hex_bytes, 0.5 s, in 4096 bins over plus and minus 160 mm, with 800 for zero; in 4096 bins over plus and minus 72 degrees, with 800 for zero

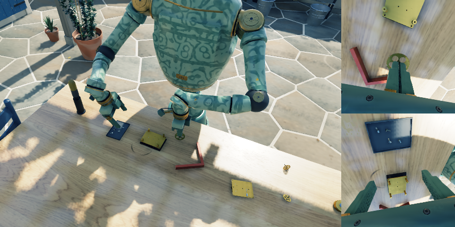R -209 851 782, 38 92 7, 19 -15 97, 90. L 71 879 715, 4 100 -1, 29 0 96, 2. Base. Camera 983, 2 72 69, 100 -3 0

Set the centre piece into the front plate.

8008008008008008002ECCC27A38048047EF749FFF800800800
